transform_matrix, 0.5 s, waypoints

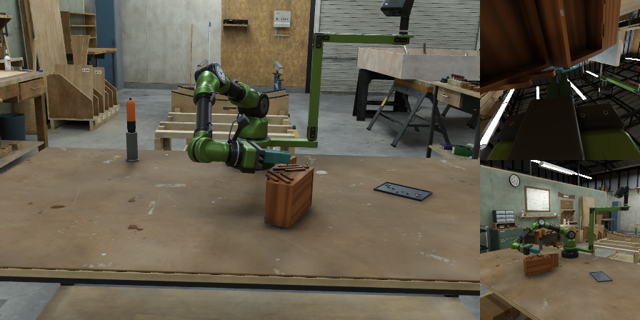R 471 76 153, -28 95 -13, -96 -28 1, 6. Camera 1688 -30 473, -97 -1 -26, -1 100 3
matrix: 0.032 -0.959 -0.282 0.471 -0.127 -0.283 0.951 0.076 -0.991 0.005 -0.131 0.153; gripper: 0.006

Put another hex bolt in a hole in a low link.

matrix: 0.031 -0.960 -0.279 0.473 -0.127 -0.281 0.951 0.077 -0.991 0.006 -0.131 0.148; gripper: 0.000
